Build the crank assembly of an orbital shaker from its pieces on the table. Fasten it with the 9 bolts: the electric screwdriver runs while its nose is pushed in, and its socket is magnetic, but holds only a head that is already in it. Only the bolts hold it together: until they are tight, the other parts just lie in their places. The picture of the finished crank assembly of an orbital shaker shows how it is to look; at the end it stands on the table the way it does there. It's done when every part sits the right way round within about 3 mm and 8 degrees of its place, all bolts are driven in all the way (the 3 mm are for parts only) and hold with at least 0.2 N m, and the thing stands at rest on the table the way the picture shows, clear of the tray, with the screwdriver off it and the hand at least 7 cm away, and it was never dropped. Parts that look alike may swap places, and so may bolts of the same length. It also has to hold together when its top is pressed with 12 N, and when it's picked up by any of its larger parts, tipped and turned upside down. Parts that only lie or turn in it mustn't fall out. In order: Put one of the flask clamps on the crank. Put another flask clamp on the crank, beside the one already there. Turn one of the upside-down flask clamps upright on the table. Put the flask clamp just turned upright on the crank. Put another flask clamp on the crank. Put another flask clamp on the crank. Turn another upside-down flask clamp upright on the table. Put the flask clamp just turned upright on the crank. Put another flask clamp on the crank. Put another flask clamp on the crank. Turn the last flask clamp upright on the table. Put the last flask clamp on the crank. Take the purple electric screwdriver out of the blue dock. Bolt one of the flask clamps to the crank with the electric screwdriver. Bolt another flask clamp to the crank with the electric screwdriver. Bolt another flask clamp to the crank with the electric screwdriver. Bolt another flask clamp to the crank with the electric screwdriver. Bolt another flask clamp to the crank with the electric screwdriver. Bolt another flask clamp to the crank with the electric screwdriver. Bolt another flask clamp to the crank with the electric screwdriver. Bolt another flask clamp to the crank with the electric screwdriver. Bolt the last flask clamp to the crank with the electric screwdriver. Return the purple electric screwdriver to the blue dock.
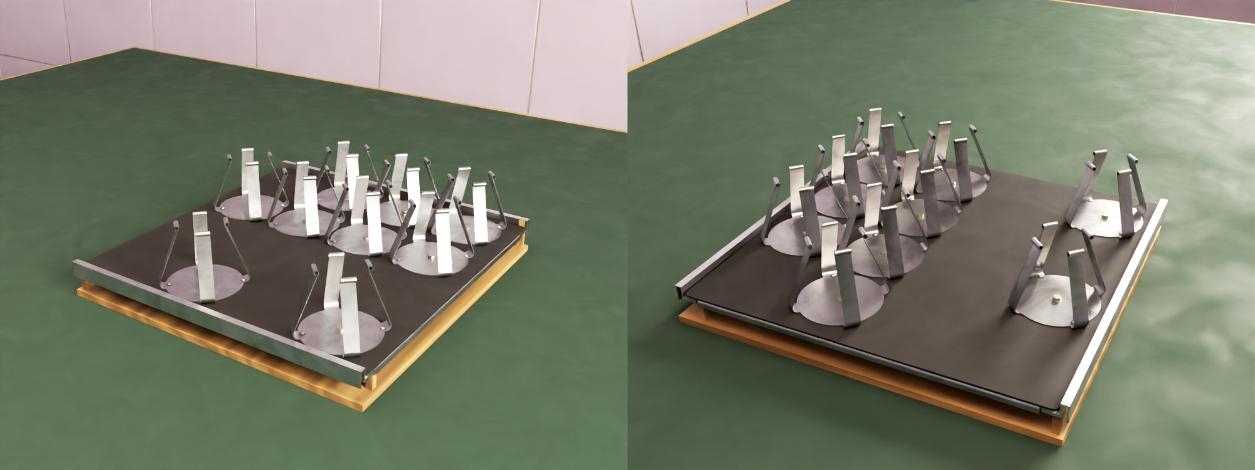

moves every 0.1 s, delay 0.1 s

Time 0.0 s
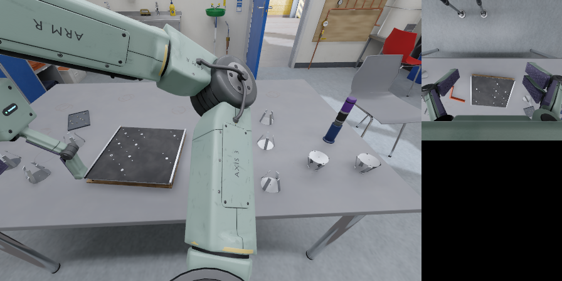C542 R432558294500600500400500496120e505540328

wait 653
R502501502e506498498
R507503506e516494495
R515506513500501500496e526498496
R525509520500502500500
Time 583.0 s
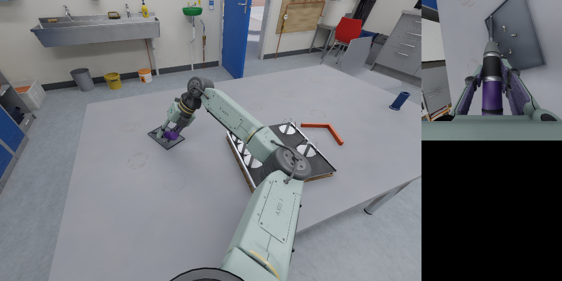C542 R455619390440580495574558533032e545591323

hold
hold
hold
hold
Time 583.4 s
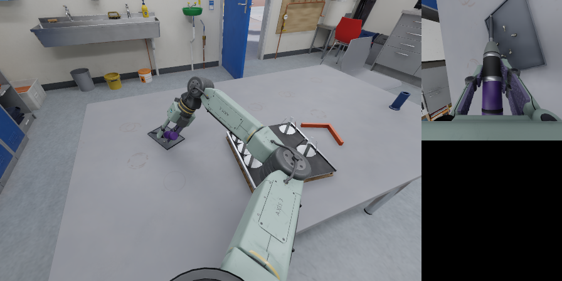C542 R455619390440580495574558533032e545591323

hold
hold
hold
hold
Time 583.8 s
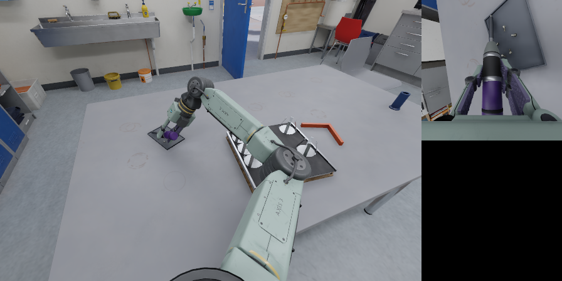C542 R455619390440580495574558533032e545591323

hold
hold
hold
hold
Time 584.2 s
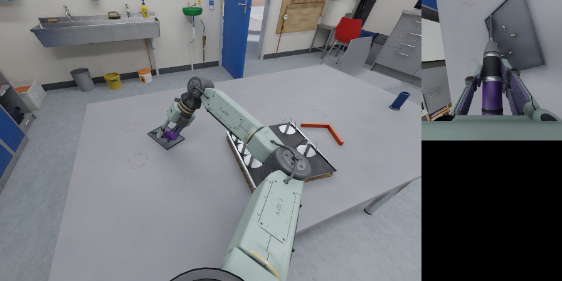C542 R455619390440580495574558533032e545591323

hold
R499497500
R501491498
R503483493499504498500
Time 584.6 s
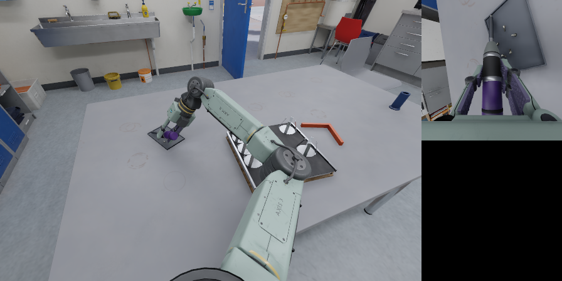C542 R455619390440580494575558533032e545591323

R508474489497508496500
R512472484496511494500
R514477481495513492500
R513482481494514491500
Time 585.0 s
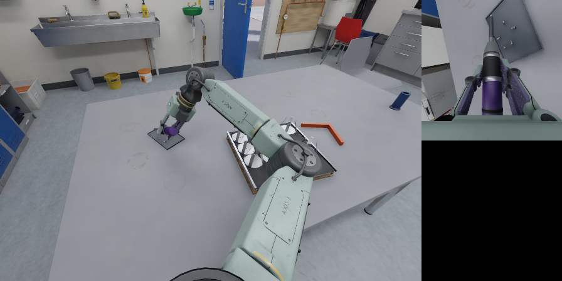C542 R458610385445583498581555522032e549584321

R514482483493514491500
R514482484493514491500
R514483486493514492500
R514483487493514492500
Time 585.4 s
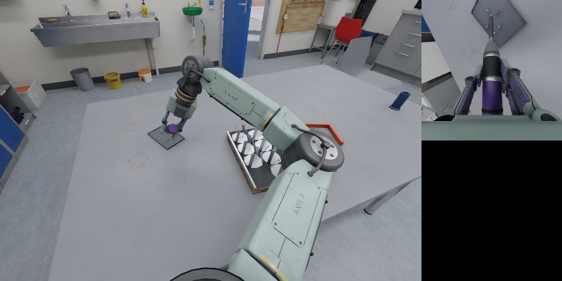C542 R464603377456590500590544499032e554573318

R516483488492514493500
R516483490491514494500
R517482492490515495500
R520482494489514496500
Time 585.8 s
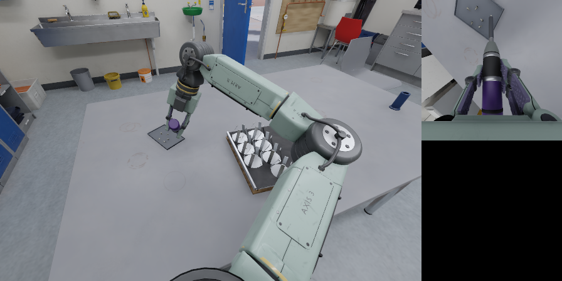C542 R470596372466594498591533475032e555564315

R521483495489514497500
R524484495489514498500
R524485495490514498500
R525485498489515498500
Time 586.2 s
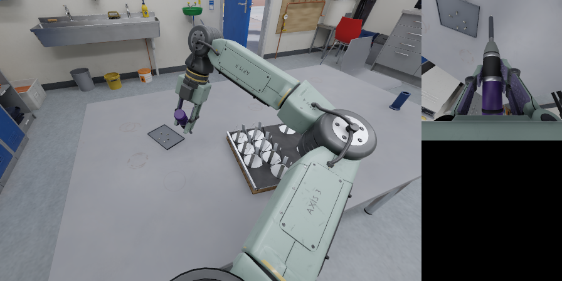C542 R479589370469594489584522451032e557557312

R526486499489515499500
R529486498489514501500
R534486498489514504500
R537486497490515505500e515505487
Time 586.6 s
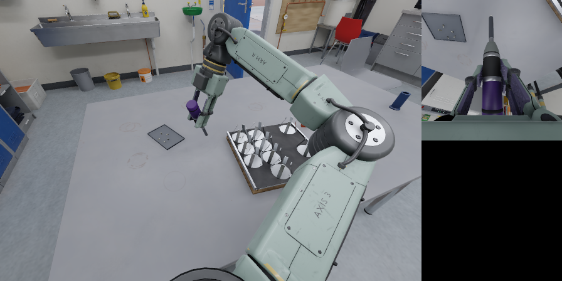C542 R491583368466592481572512431032e559554309

R538487497490514505500
R540487497490514506500
R541488497490514506500e513493481
R542490496491514507500
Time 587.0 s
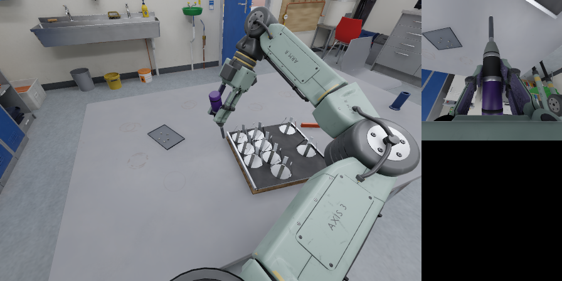C542 R507577367454585476554506416032e565556303

R542491496492514507500
R545495495493514508500
R546498491495514509500
R538509491496511508500
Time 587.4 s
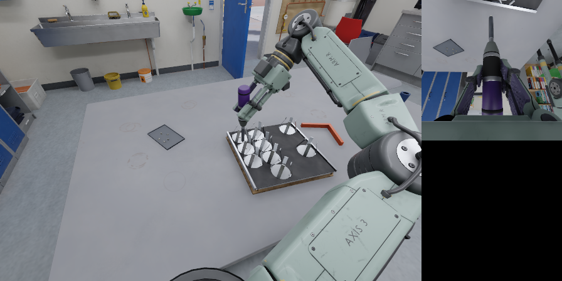C542 R526574365440576477535499406032e572557294

R524524495497506505500
R510532497499502502500
R503530498500501500500
R501520499
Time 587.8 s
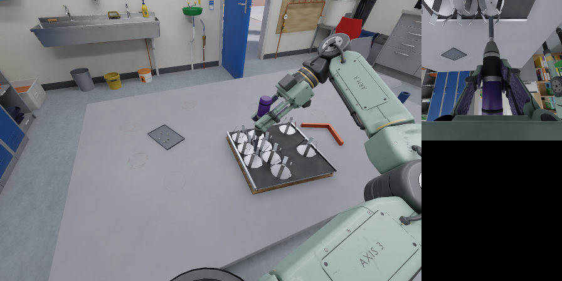C542 R537583362431570482524498403032e578564287

R502513501
R501506501
R500503500
R500501500
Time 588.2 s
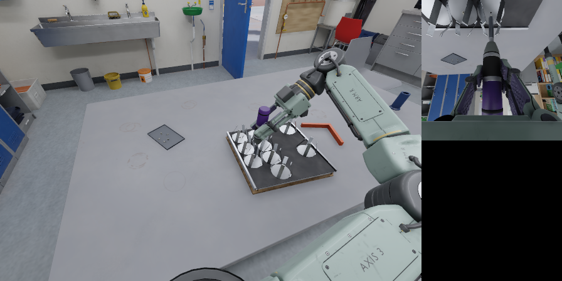C542 R537589362431570482524498403032e579568286

hold
R500500500
hold
hold
hold
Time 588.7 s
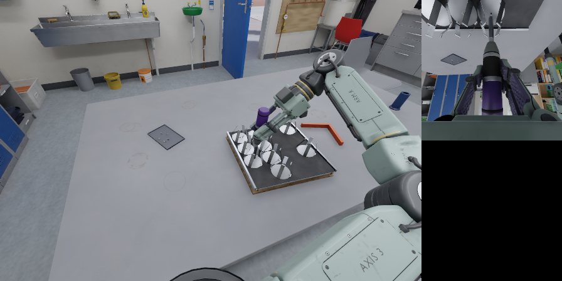C542 R537590362431570482524498403032e579568286

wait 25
R500502500
R500504500
R500505500
R500503500
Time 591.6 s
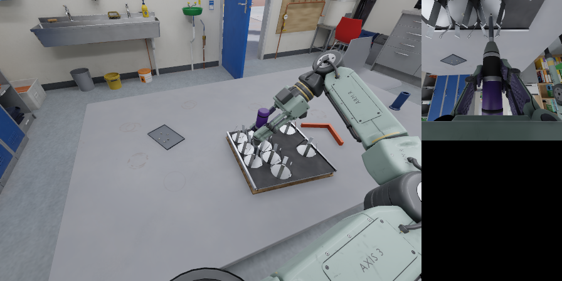C542 R537591362431570482524498403032e579569286

R500503500
R500502500
hold
hold
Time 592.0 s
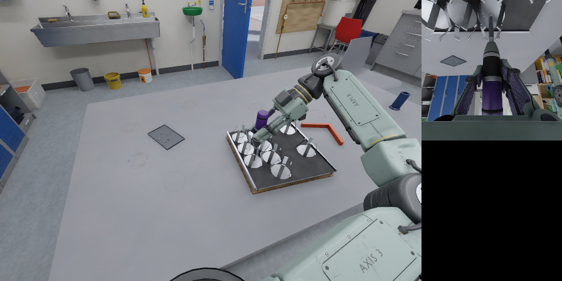C542 R537593362431570482524498403032e579570285

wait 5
R500501500
R501503500
R501505499
R500506499
R500506499
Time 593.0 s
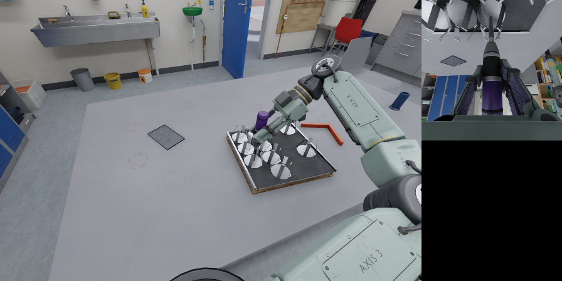C542 R537593363431570482524499403032e580570285

R500506499
hold
hold
R501504501
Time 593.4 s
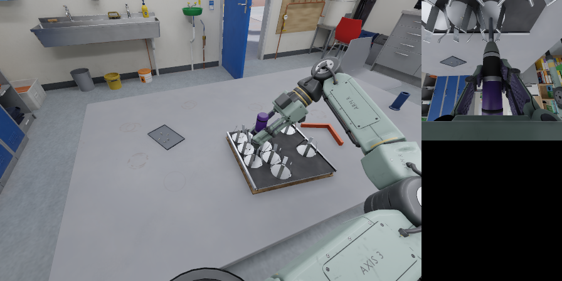C542 R537594362431570482524499403032e580571285

hold
R500505501
R499505501
hold
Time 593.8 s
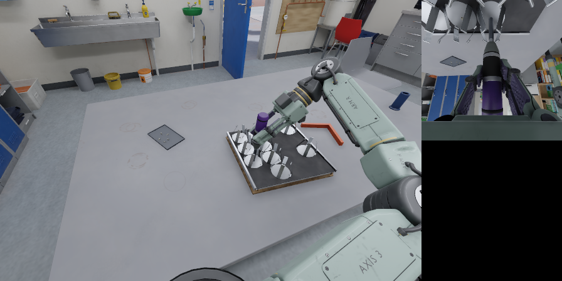C542 R537594363431570482524499403032e580571285

R499504501
R499504500
hold
R500504499
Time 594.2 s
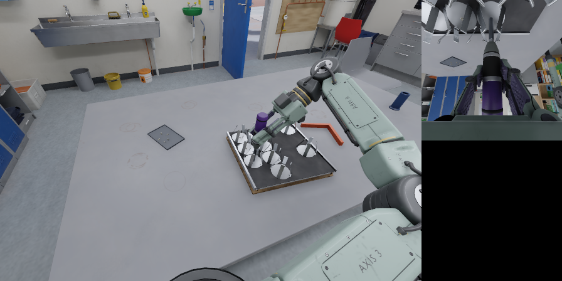C542 R537595363431570482524498403032e580571286

hold
R501504500
hold
R501505501
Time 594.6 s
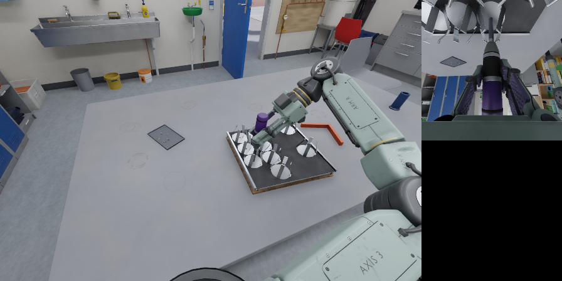C542 R537595362431570482524499403032e580571285

R500505501
hold
hold
R499504501
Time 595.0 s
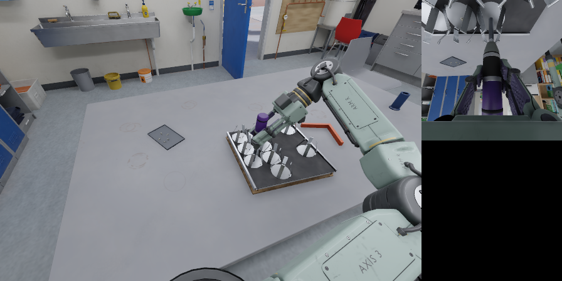C542 R537595363431570482524498403032e580571285

R499504500
hold
R500505499
hold
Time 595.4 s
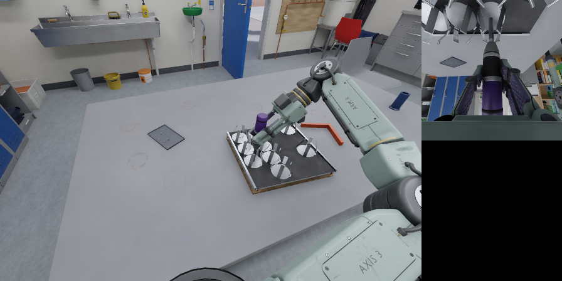C542 R537595363431570482524498403032e580571285

R500504500
hold
hold
hold
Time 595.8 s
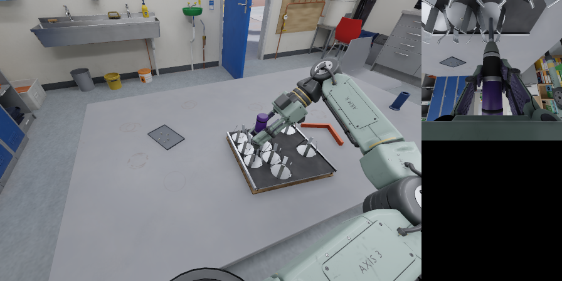C542 R537595362431570482524499403032e580571285

hold
R500505500
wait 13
R499502500
R500498501
R500491500
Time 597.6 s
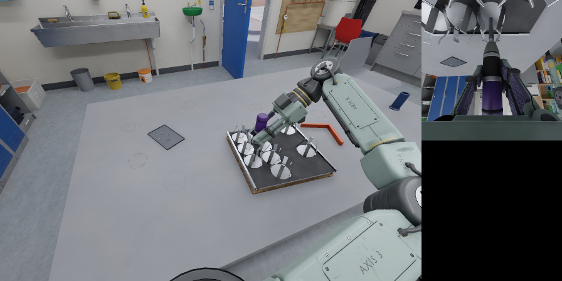C542 R537595362431570482524499403032e580571285

R500486500
R500482500
R501486501
R501493501
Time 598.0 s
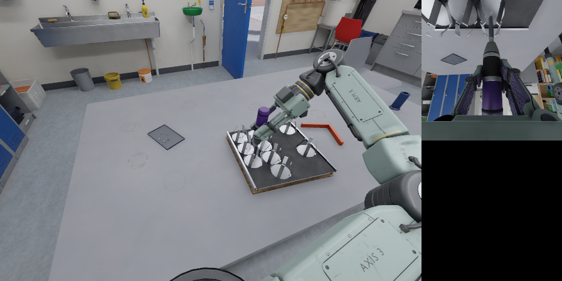C542 R537589363431570482524498403032e579568286

hold
hold
hold
hold
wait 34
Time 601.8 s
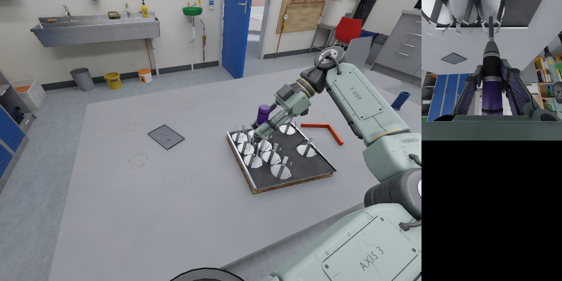C542 R537588363431570482524498403032e579567286

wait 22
R500494500
R500488500
R499475501
R497463502
R482468507500503500500
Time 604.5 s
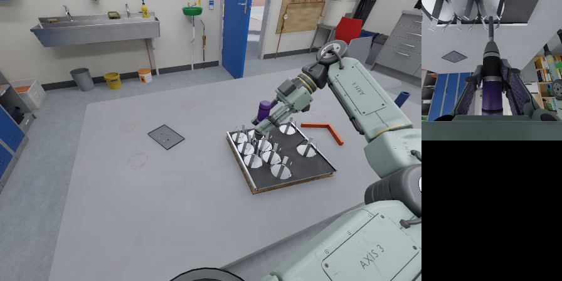C542 R537583363431570482524498403032e578564287

R463481513500506501500
R452496517500508501500
R448504519500509501500
R449509518500509501500
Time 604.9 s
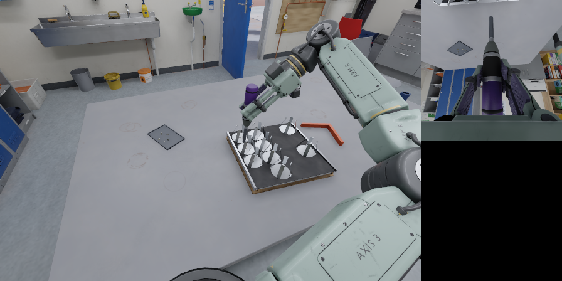C542 R524574368430570487517498401032e575559290

R450512519500509501500
R449514519500509500500
R449514519500510500500
R448513518501510500500
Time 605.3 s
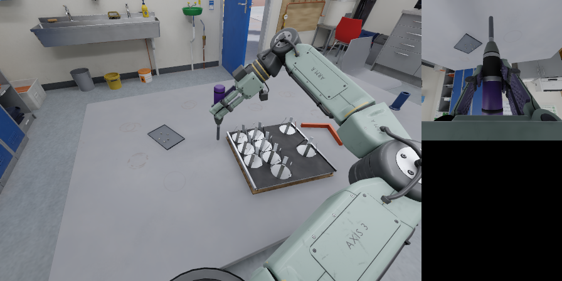C542 R503579376429570496504498400032e572559295

R449513517501509500500
R449514519500509500500
R450513520500509501500
R449512520501509500500
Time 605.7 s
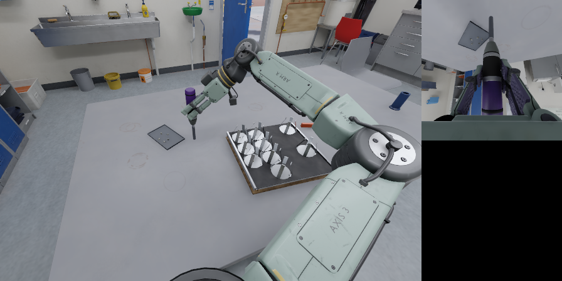C542 R480585384429570505491498400032e566558303

R451512519501509500500
R453512517501509500500
R456512516500508500500
R468510511501506500500
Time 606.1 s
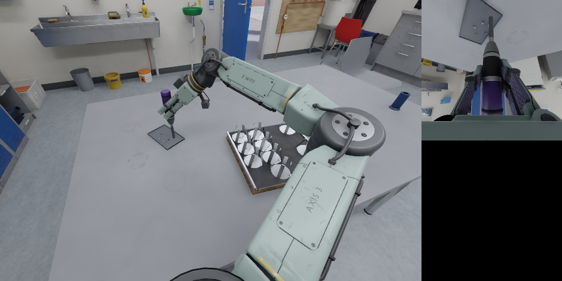C542 R459591392430570514478498402032e556555312

R482509507501504500500
R493506503
R499502501500501501500
hold
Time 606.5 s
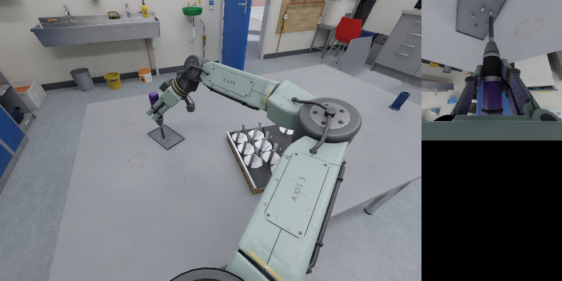C542 R449595396431570519472499404032e551554316

hold
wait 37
R500500500
R500502500500499500500
R500505500500497500500
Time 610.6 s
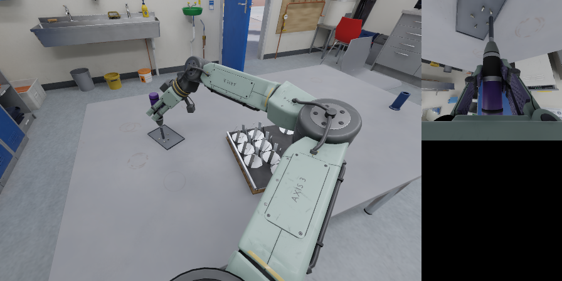C542 R449595396431570519472498404032e551554316

R500506500500497500500
R500506500500497500500
R500505499
R500504499
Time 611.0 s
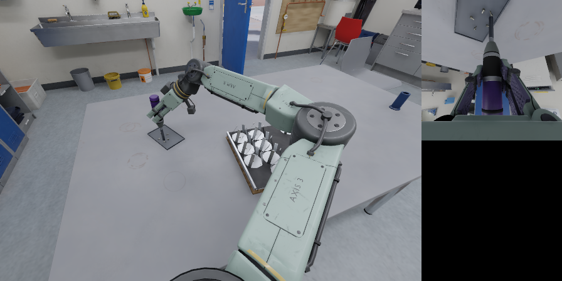C542 R449598396430570516476498403032e551557317

R500503500
R501502500
R501502500
hold
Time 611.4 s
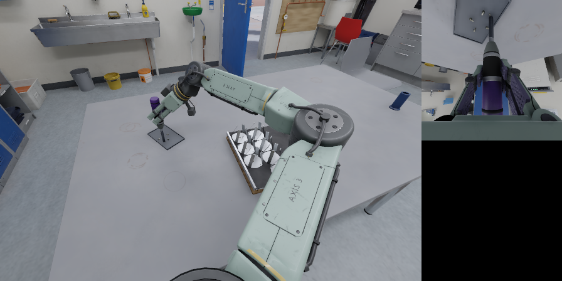C542 R449599396430570516476498403032e551558317

R501502500500496499500
R502502499500492499500
R504502499500488500500
R504502499500485500500
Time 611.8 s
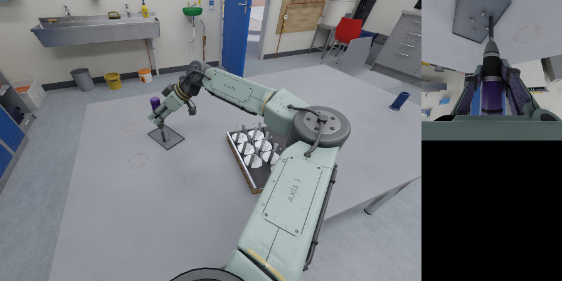C542 R450599396429570512482498402032e550560318

R503502500500483499500
R503502500500483499500
R503502500500483499500
R504502500500483500500
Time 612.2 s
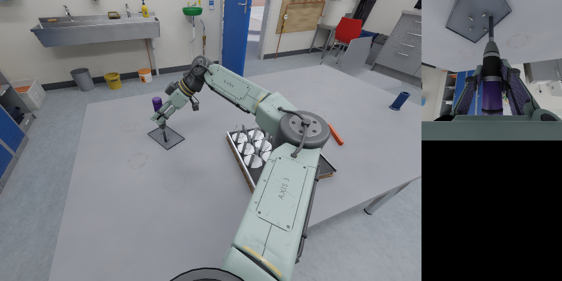C542 R451599396428569496505498400032e545565323

R504502500500482500500
R504502500500483499500
R504502500500483499500
R503502499500484499500
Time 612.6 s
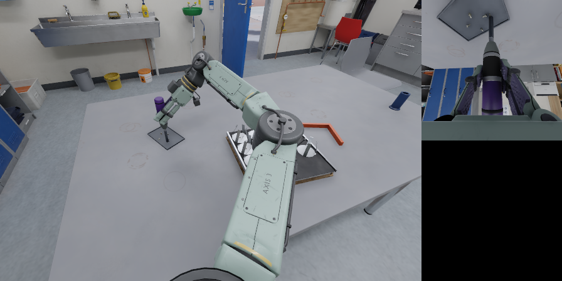C542 R453599396431569478529498404032e535568329

R503502498501486499500
R502501499501490499500
R501496500500495499500
R498492499501498498500
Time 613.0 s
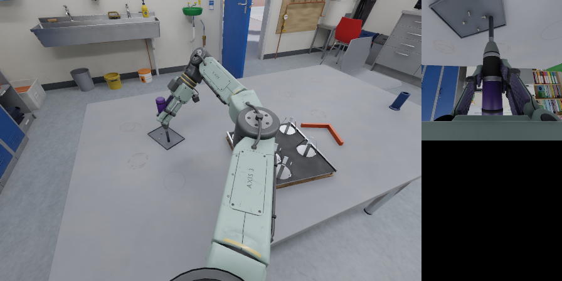C542 R454599395437569465547499412032e524568333

R493492495504499494500
R488496491507498490500
R485499489509498488500
R485502488510498487500
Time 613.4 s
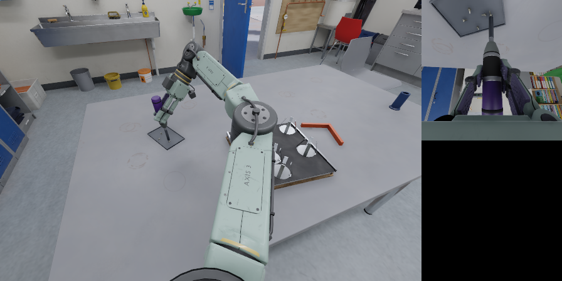C542 R452597393445577467550499413032e523564332

R485504486511498486500
R484506486511497485500
R483506487510497485500
R484507488510498486500
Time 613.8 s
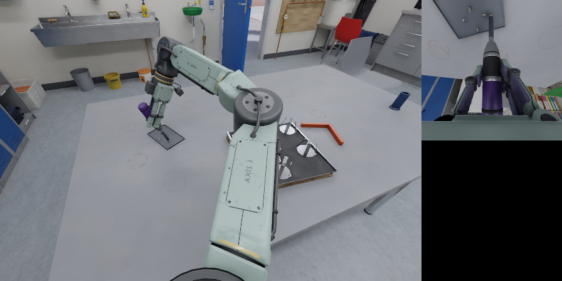C542 R445600388463591479553502415032e523555330

R486509486512498487500
R488511484513497487500e494488497
R489511486512497487500e494496500
R490512487512497488500e493499501
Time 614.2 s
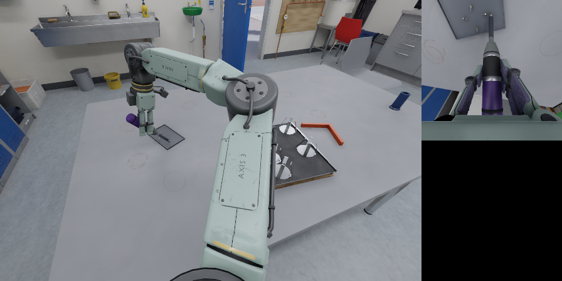C542 R439604382484598494557505418032e519548329

R491514486513497488500e493500501
R492515486514497488500e492503502
R494515487513496488500e490505504
R495516489512497489500e489507505
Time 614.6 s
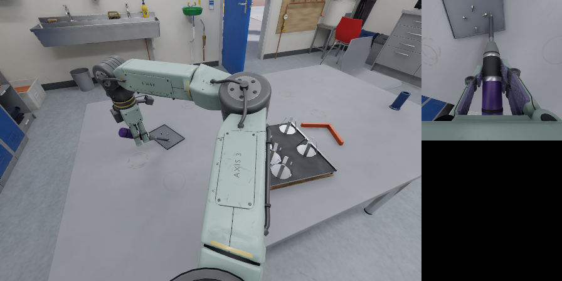C542 R435610376502599514562510422032e516548330

R496517491510498491500e490510506
R497516493507498494500
R499513497504499496500
R499508499
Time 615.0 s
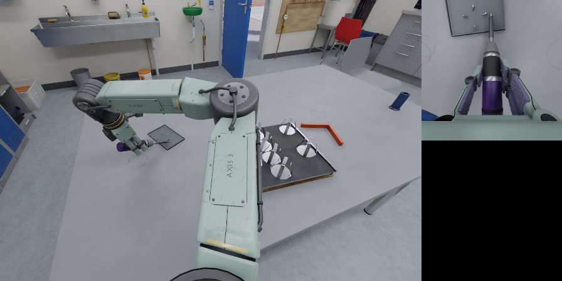C542 R433618372514595528566512426032e512552332

hold
R500500500499500501500
hold
hold
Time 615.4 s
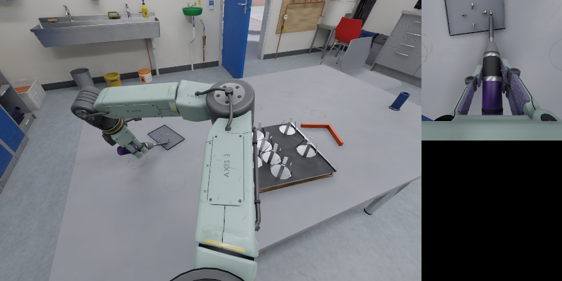C542 R433620372515594530566513426032e511552332

hold
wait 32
R501500499499499501500
R506500496499494501500
R511499493499489501500
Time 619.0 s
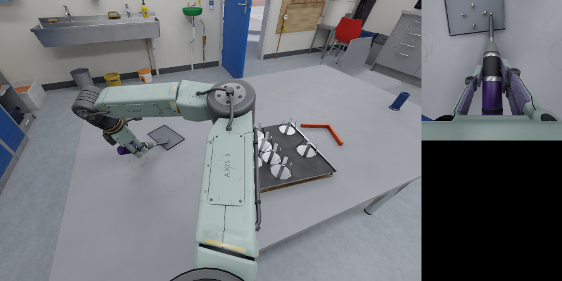C542 R433620372515594530567513427032e511552332

R510499495499491501500
hold
R501500501
R501500502499500500500
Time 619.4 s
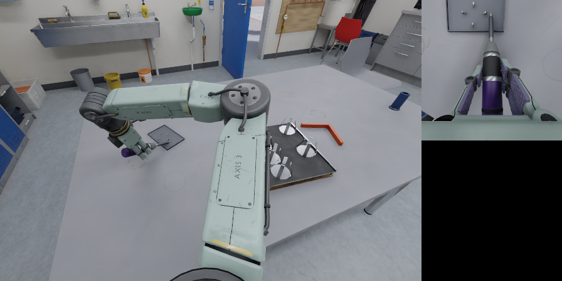C542 R436620370511594531575513435032e517552331

R502500502
R502500502
R502500502
R501500502
